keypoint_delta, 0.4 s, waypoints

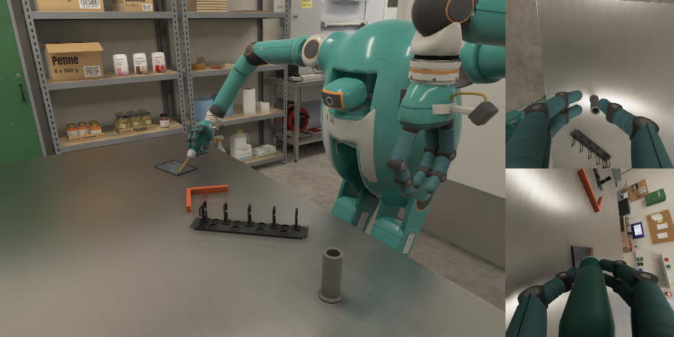R -233 438 1361, -31 42 -85, -37 -88 -30, 26, tips 0 -23 145, 12 21 145, -12 21 145. L 236 218 494, 0 100 0, -85 0 -52, 22, tips 0 20 145, 12 -19 147, -12 -18 146. Base. Camera 1259, -1 36 93, 100 2 0

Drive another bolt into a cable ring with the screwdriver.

R501500498476487502525516498t500526488i500481492m500481494 L500500499496500499504500503t500499500i500500500m500500500 B500500500
